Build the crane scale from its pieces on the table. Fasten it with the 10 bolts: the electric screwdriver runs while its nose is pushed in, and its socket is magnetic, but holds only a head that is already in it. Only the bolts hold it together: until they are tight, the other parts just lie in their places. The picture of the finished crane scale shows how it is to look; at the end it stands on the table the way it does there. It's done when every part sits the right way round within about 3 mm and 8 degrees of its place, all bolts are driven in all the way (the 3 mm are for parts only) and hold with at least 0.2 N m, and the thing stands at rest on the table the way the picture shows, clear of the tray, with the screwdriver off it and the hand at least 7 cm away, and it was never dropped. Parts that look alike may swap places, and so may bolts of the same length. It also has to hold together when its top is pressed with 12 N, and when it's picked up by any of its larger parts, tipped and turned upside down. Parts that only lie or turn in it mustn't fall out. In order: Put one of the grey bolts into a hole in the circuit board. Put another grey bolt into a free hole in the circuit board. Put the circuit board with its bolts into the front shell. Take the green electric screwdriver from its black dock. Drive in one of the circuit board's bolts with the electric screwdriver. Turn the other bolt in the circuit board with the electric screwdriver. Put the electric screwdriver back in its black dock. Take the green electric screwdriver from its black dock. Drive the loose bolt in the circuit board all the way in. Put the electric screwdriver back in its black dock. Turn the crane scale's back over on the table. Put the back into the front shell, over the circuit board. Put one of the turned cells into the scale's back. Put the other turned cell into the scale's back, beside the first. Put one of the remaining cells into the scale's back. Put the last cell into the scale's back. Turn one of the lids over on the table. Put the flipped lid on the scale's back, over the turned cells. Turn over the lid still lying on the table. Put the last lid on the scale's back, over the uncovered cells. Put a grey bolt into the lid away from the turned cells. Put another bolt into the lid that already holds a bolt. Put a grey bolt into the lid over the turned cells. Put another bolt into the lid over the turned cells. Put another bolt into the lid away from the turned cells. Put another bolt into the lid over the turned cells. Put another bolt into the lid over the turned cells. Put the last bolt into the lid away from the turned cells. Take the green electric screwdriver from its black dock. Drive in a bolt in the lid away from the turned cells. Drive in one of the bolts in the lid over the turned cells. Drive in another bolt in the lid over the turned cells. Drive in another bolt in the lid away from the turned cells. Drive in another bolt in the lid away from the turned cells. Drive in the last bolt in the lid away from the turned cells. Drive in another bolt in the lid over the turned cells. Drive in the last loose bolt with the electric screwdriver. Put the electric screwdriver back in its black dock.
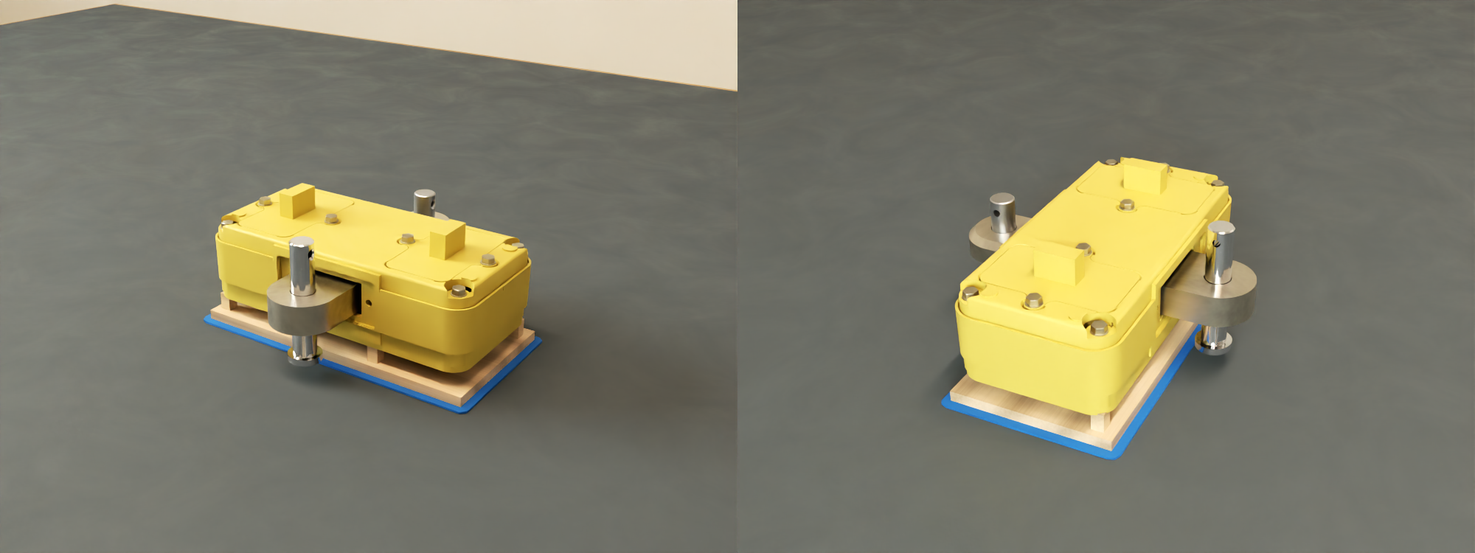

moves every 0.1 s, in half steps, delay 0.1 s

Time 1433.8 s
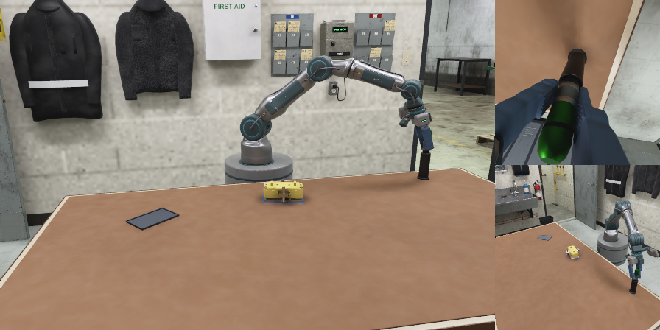C516 R683606662532595498503501600029e576524698

hold
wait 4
R498498502
hold
R498494504
R498480506
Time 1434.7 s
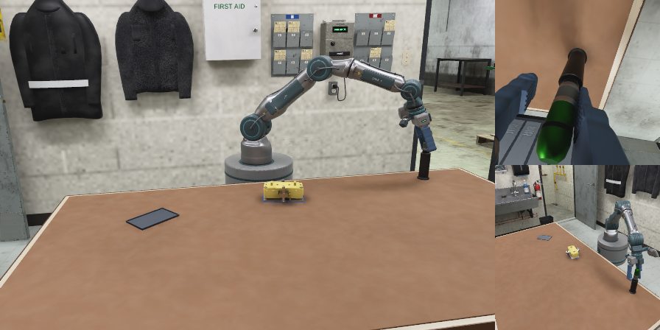C516 R683606661533595499503500600057e576524698

R498464506
R498440504
R500424502
R502414502
R502418500
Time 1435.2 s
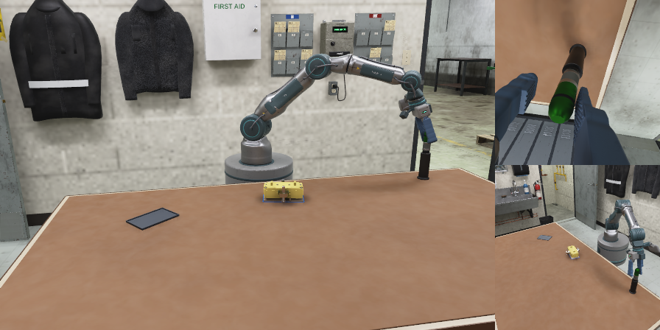C516 R683595662533594498503500600057e574521699

R500436500
R496456500
R496478502
hold
hold
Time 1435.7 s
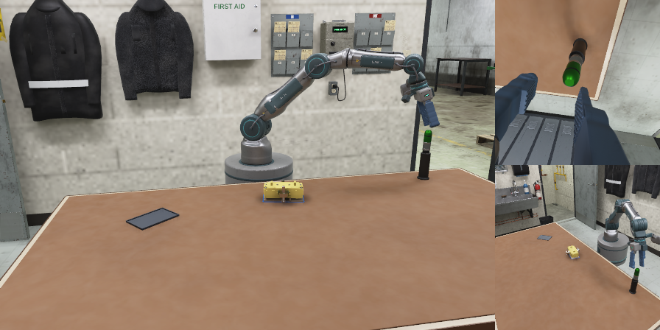C516 R683581662533594499503500600057e574521699

hold
hold
hold
hold
hold
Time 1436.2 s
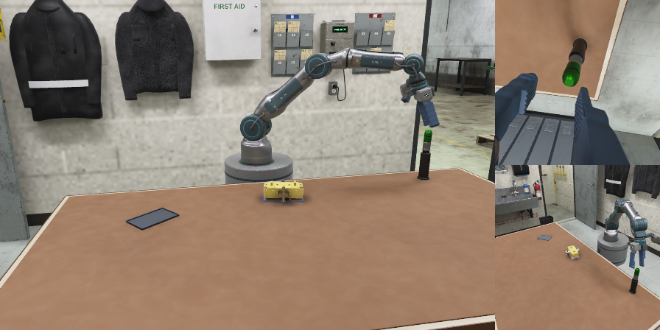C516 R683581662533594499503500600057e574521699

hold
hold
hold
hold
hold
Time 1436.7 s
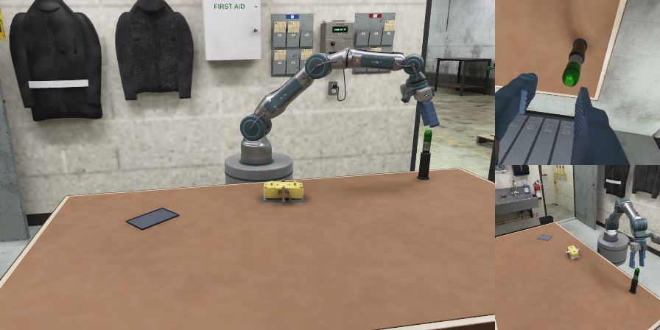C516 R683581662533594499503500600057e574521699

done
